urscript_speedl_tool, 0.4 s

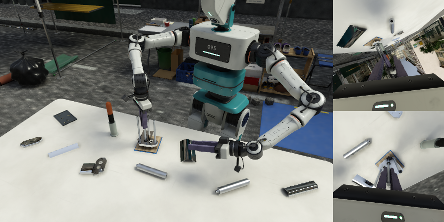R -131 737 919, 0 100 -1, -46 0 89, 11. L 104 716 744, -90 23 38, -44 -33 -84, 36. Base. Camera 887, -1 58 82, 100 2 0

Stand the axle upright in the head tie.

speedl(in_tool([0.000, 0.000, 0.021, 0.00, 0.00, 0.00]), a=5) # right
rq_move(255) # right
speedl(in_tool([0.000, 0.000, 0.000, 0.00, 0.00, 0.00]), a=5) # left
rq_move(183) # left
set_base([0.000, 0.000, 0.000])
